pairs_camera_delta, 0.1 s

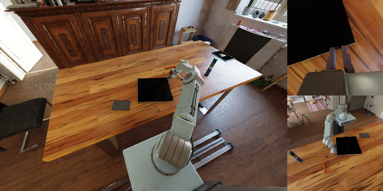R 251 -165 1040, -48 51 72, 13 -77 63, 15. Base. Camera 737, 0 -64 -77

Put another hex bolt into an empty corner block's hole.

position x=+0 y=-5 z=-6 grip=+1
